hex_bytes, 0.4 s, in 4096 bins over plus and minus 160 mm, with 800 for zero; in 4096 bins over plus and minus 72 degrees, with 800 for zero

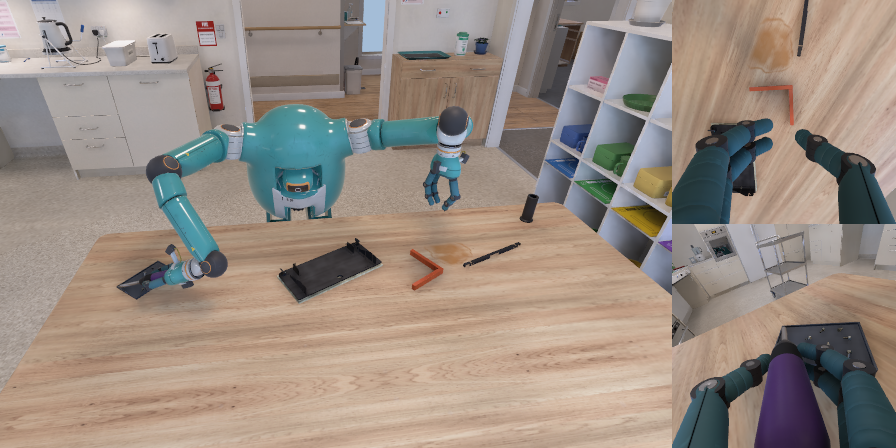R -532 769 873, -89 42 20, 30 19 93, 24, tips 0 -20 144, 12 22 146, -12 20 145. L 294 563 969, 0 100 0, 53 0 -85, 24, tips 0 21 145, 12 -20 147, -12 -20 147. Base. Camera 1586, 0 55 84, 100 0 0

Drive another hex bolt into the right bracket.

80B80A7FF80A8088E2ED4800800800800800800800800800800800800800800800CF3800800800800800800800800800800800800
